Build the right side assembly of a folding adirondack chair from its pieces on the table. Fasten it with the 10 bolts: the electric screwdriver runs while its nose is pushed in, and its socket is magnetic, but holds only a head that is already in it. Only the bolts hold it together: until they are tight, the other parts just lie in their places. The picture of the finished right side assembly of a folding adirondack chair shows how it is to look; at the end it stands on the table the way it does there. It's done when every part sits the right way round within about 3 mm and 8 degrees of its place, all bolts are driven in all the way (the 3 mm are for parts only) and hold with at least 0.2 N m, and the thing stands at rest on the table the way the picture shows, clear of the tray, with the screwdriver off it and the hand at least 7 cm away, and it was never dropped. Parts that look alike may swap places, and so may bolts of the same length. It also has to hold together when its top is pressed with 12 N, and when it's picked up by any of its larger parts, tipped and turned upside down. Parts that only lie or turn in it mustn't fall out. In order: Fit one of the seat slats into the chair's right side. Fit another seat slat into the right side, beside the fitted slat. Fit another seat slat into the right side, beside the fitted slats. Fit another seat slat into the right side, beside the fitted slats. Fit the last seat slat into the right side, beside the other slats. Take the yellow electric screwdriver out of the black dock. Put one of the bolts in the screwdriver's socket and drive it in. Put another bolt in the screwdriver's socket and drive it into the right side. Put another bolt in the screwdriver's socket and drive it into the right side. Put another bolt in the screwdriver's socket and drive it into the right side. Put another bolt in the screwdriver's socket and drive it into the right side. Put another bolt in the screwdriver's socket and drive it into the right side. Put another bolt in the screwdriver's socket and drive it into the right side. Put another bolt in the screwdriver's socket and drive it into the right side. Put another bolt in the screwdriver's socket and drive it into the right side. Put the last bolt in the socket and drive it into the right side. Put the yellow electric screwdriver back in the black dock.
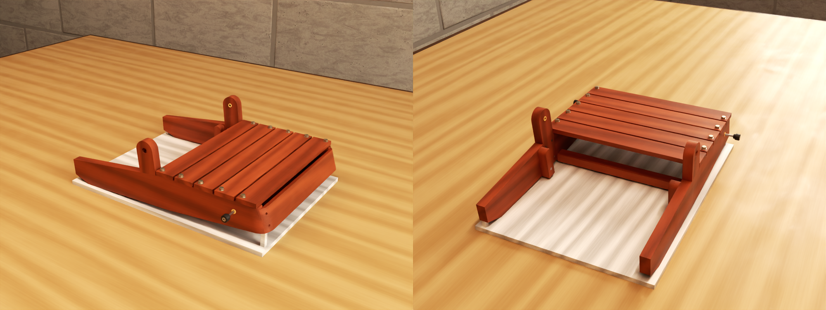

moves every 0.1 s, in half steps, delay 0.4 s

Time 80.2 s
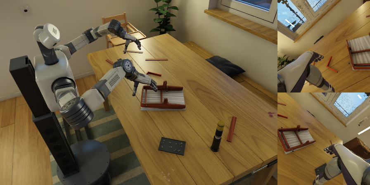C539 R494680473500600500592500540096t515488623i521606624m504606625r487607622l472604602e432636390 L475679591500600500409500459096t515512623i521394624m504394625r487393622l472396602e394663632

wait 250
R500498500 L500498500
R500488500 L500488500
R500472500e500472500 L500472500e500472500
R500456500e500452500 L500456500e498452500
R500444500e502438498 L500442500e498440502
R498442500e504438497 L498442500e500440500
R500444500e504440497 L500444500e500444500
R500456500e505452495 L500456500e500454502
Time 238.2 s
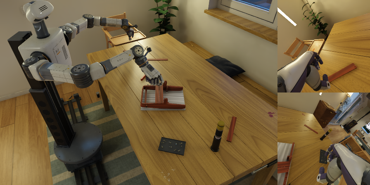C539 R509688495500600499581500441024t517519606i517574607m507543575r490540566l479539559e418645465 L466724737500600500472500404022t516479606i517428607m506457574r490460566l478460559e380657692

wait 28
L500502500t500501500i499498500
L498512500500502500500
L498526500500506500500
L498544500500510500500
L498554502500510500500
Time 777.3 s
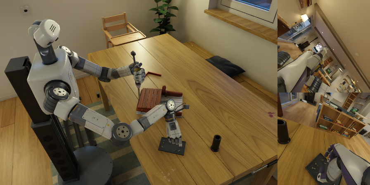C539 R540747437521598501505500400021t516522607i517573608m506543574r490540566l479539560e464695410 L478657477447476419416524548000t567405579i522450588m505454583r489458579l471454575e422714569

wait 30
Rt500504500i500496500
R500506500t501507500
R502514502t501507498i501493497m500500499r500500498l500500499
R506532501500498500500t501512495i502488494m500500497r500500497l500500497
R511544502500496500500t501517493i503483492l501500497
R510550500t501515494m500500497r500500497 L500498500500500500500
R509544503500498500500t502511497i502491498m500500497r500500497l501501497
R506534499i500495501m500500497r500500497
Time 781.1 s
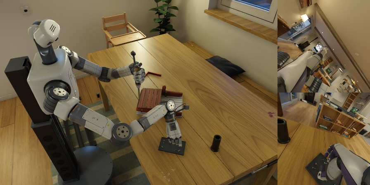C539 R540748437521598501505500400013t517527606i517568607m506543574r490540566l479539560e464695410 L478657477447476419416524548000t567405579i522450588m505454583r489458579l471454575e422714569

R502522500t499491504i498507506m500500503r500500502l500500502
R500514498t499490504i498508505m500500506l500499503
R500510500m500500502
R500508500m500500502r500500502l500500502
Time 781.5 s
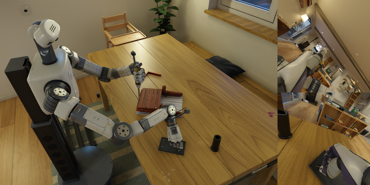C539 R542757437520598501507500400000t518542601i520554601m507543570r490540562l480539556e463698414 L478657478447476419416524548000t567405579i522450588m505454583r489458579l471454575e422714569

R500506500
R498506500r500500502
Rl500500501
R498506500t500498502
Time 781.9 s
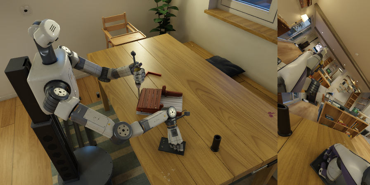C539 R542761437521598501508500400004t517533606i518561607m507543573r491540564l479539558e463699416 L478657478447476419416524548000t567405579i522450588m505454583r489458579l471454575e422714569

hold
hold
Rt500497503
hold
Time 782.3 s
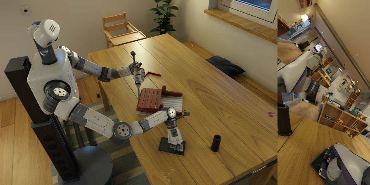C539 R542761437521598502508500400004t517534605i518562608m507543574r491540566l479539559e463699416 L477657478447476419416524548000t567405579i522450588m505454583r489458579l471454575e422714569

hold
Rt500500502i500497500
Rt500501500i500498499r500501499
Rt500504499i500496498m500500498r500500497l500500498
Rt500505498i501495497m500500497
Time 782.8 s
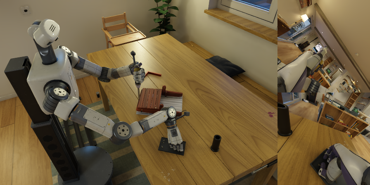C539 R542761437521598502508500400004t518533606i518562608m507543574r491540566l479539560e463699416 L477657478447476419416524548000t567405579i522450588m505454583r489458579l471454575e422714569

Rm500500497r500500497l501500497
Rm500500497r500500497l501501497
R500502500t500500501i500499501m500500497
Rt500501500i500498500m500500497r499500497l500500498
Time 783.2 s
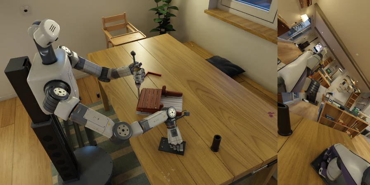C539 R542761437521598502508500400000t518537605i518559606m507543573r491540564l479539559e463699416 L478657478447476419416524548000t567405579i522450588m505454583r489458579l471454575e422714569

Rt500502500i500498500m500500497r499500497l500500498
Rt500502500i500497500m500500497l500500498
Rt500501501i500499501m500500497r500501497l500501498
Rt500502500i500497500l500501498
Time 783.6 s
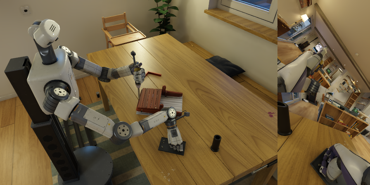C539 R542761437521598501507500400000t518540604i519555606m507543569r491540561l479540555e463699416 L478657478447476419416524548000t567405579i522450588m505454583r489458579l471454575e422714569

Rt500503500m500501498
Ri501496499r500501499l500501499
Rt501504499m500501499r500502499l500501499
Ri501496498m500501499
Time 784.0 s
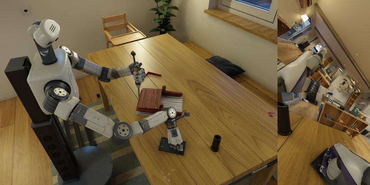C539 R542761437521598501507500400000t518541604i519554606m507543565r490540558l479540553e463699416 L478657478447476419416524548000t567405579i522450588m505454583r489458579l471454575e422714569

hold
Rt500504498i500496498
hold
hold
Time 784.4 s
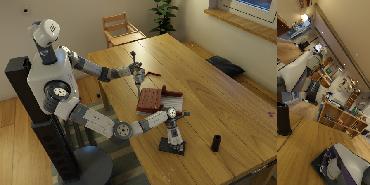C539 R542761437521598501507500400000t518542605i520553607m507544563r490542556l478542551e463699416 L478657478447476419416524548000t567405579i522450588m505454583r489458579l471454575e422714569

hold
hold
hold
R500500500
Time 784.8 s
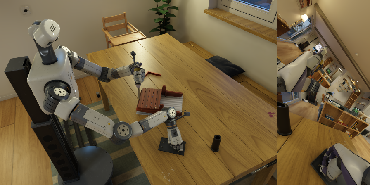C539 R542761437521598501508500400000t518542605i519553607m507545563r490542556l478542551e463699416 L478657478447476419416524548000t567405579i522450588m505454583r489458579l471454575e422714569

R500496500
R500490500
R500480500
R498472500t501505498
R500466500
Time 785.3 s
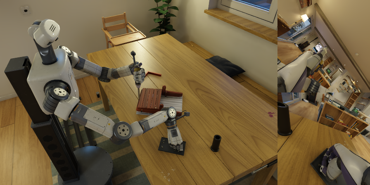C539 R542761437521598501508500400000t517542605i519553607m507545563r490542556l478542551e463699416 L478657478447476419416524548000t567405579i522450588m505454583r489458579l471454575e422714569

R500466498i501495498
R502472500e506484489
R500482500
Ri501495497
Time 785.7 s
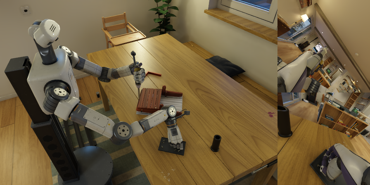C539 R542758437521598501508500400000t517542605i519553607m507545563r490542556l478542551e463698415 L478657478447476419416524548000t567405579i522450588m505454583r489458579l471454575e422714569

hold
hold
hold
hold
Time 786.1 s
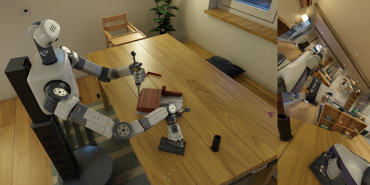C539 R542753437521598501507500400000t518542605i519553608m507545563r490542556l478542551e464696413 L478657478447476419416524548000t567405579i522450588m505454583r489458579l471454575e422714569

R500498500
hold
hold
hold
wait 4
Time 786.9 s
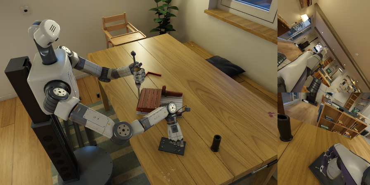C539 R542752437521598501507500400000t518542605i519553607m507545563r490542556l478542551e464696413 L478657478447476419416524548000t567405579i522450588m505454583r489458579l471454575e422714569

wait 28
R500500500500498500500
R498500500500496500500t501500500i500500499m500500502r500500501l500500501
R496500501500492500500t500490502i499510500m500499507r500497503l501498503
R492498501500484500500t499482501i498517500m499500508r500498506l501498507
R490496504500476500500t499482501i498517500l500499504
R486496502500468500500t499489499i498511500m500500505r500500503l500499502
R485496505500462500500t499495499m500499504r500500502l500500502
R482496503500460500500t500498500r500500502
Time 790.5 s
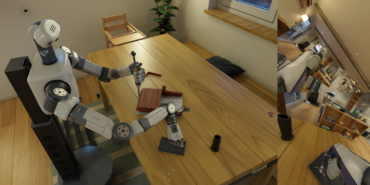C539 R542752437521598502511500401000t518537606i519558607m507544567r490541558l479540553e464696412 L478657478447476419416524548000t567405579i522450588m505454583r489458579l471454575e422714569

R485494505500458500500r500500502l500500502
R485494505500458500500r500500502
R487494504502458500500r500500502l500500501
R485496505502458500500e480482453
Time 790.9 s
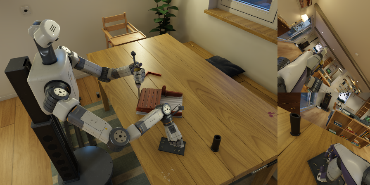C539 R539751438520598506534499406021t516522606i517572607m506544574r490540563l479539557e461696404 L478657478447476419416524548000t567405579i522450588m505454583r489458579l471454575e422714569

R483496505500458500500
R483496507500458500500
R483496507500458500500
R485496507500458500500
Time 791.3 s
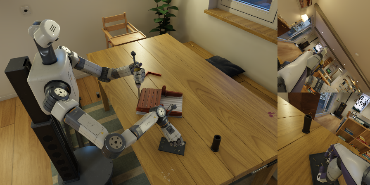C539 R536750439517598512559500419021t517522606i517573607m506544574r490540565l478539559e457695394 L478657478447476419416524548000t567405579i522450588m505454583r489458579l471454575e422714569

R487494506502458500500
R487496506502458500500
R487496504500460500500
R485496505500458500500
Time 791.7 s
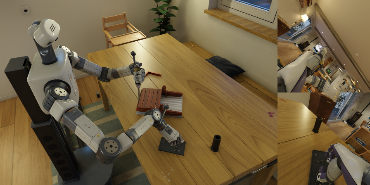C539 R533750441513598516580499440021t517522606i517573607m506544574r490540566l478539559e453692386 L478657478447476419416524548000t567405579i522450588m505454583r489458579l471454575e422714569

R485494505500458500500
R485494505500458500500e489474473
R487494506500460500500
R487494506502458502500
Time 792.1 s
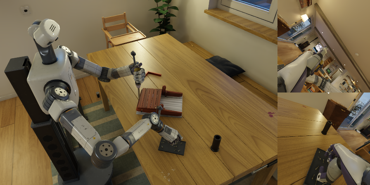C539 R530749442508598519594499465021t517522606i517573607m506544574r490540566l478539559e449689380 L478657478447476419416524548000t567405579i522450588m505454583r489458579l471454575e422714569

R485496507502458502500
R485496505500458500500
R485496507500460500500
R487494506500464500500
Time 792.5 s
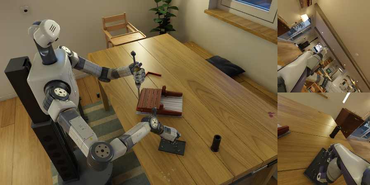C539 R527748443502598520600499493021t517522606i517573607m506544574r490540566l478539559e447684374 L478657478447476419416524548000t567405579i522450588m505454583r489458579l471454575e422714569

R489496504502468500500
R490496504502476500500
R494498503500486500500
R496500503500494500500
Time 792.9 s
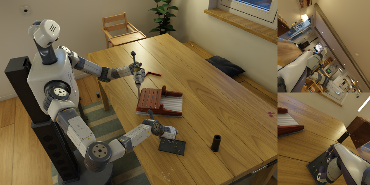C539 R524747445496598520598500521021t517522606i517573607m506544574r490540566l478539559e445681372 L478657478447476419416524548000t567405579i522450588m505454583r489458579l471454575e422714569

hold
R500500500
hold
hold
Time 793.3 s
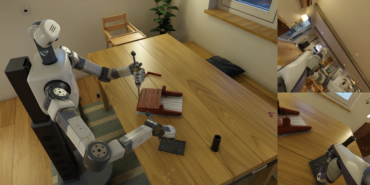C539 R522746445493598519594499535021t517522606i517573607m506544574r490540566l478539559e445679371 L478657478447476419416524548000t567405579i522450588m505454583r489458579l471454575e422714569

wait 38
R500498498500504500500
R503498495500512500500
R505498495500522500500
R509500494500530500500
R509500494500536500500
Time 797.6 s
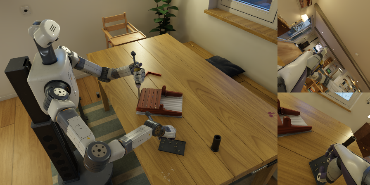C539 R522747445493598520593499536021t517522606i517573607m506544574r490540566l478539559e445679371 L478657478447476419416524548000t567405579i522450588m505454583r489458579l471454575e422714569

R511500494498540500500
R513500494498542500500
R513500494500542500500e511510514
R511498494500542500500
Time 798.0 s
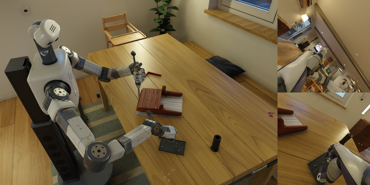C539 R523746444496598521597499523021t517522606i517573607m506544574r490540566l478539559e445680371 L478657478447476419416524548000t567405579i522450588m505454583r489458579l471454575e422714569

R511500494500542500500
R513500494500542500500
R513502494500542500500
R513500494498542500500
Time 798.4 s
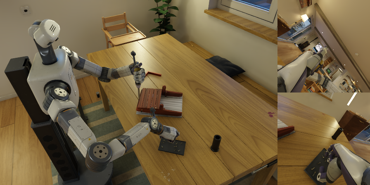C539 R526746443501598521600500495021t517522606i517573607m506544574r490540566l478539559e446683373 L478657478447476419416524548000t567405579i522450588m505454583r489458579l471454575e422714569

R511500496498542500500
R513500496500540500500
R513500494500542500500
R513500494500542500500e522510535
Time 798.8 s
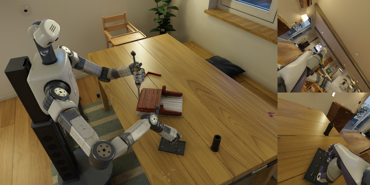C539 R529746442507598520594500467021t517522606i517573607m506544574r490540566l478539559e448686377 L478657478447476419416524548000t567405579i522450588m505454583r489458579l471454575e422714569

R513500496498542500500
R513500496498542500500
R511500496498540500500
R513498494500542500500
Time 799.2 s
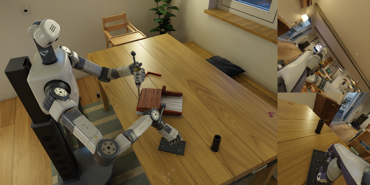C539 R531746441512598517581500441021t517522606i517573607m506544574r490540566l478539559e452690383 L478657478447476419416524548000t567405579i522450588m505454583r489458579l471454575e422714569

R513498494500542500500
R513498494500542500500
R513500496498542500500
R513500496500542500500e524500547
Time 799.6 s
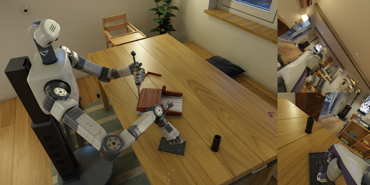C539 R534747439516598512561500421021t517522606i517573607m506544574r490540566l478539559e456692391 L478657478447476419416524548000t567405579i522450588m505454583r489458579l471454575e422714569

R511500496500538500500
R510498496500534500500
R508500497498526500500
R506498499498518500500
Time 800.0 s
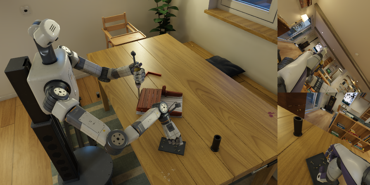C539 R537746438519598507535500406021t517522606i517573607m506544574r490540566l478539559e460694400 L478657478447476419416524548000t567405579i522450588m505454583r489458579l471454575e422714569

hold
R500498500500504500500
hold
hold
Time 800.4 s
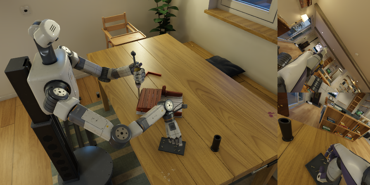C539 R539746437520598503512500401021t517522606i517573607m506544574r490540566l478539559e463694407 L478657478447476419416524548000t567405579i522450588m505454583r489458579l471454575e422714569

hold
R500500500
hold
hold
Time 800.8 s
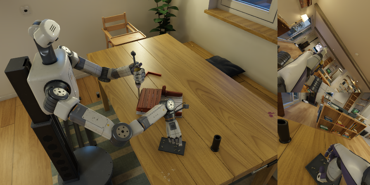C539 R540746437520598501508500400021t517522606i517573607m506544574r490540566l478539559e464694409 L478657478447476419416524548000t567405579i522450588m505454583r489458579l471454575e422714569

R500500500
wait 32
R500500500500496500500
R500500502500492500500
R500500502500484498500
R503500506500476498500
R503500506500466500500
R506500509500460500500
R505500507500462500500
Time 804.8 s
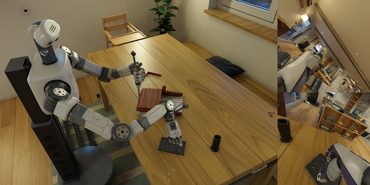C539 R540746437520598502511500401021t517522606i517573607m506544574r490540566l478539559e464694409 L478657478447476419416524548000t567405579i522450588m505454583r489458579l471454575e422714569

R505500507502466500500
R503500506502476500500
R501500504500484500500
R500500502500492500500
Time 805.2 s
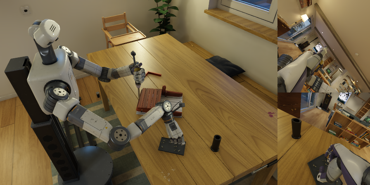C539 R541746439520598506534499406021t517522606i517573607m506544574r490540566l478539559e462694403 L478657478447476419416524548000t567405579i522450588m505454583r489458579l471454575e422714569

R500498500500496500500
hold
hold
R500500500
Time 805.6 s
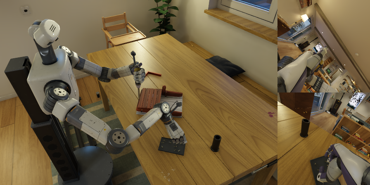C539 R541746440518598510548500413021t517522606i517573607m506544574r490540566l478539559e460693399 L478657478447476419416524548000t567405579i522450588m505454583r489458579l471454575e422714569

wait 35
R500502502t500510500i501491500
R503510504t500502500i500499500e503496504
R505524505t500504499i500497499m500500498r500500498l501500499
R507538505t501504498i501496498m500500497r500500497l501500497
R507548505500502500500m500500497
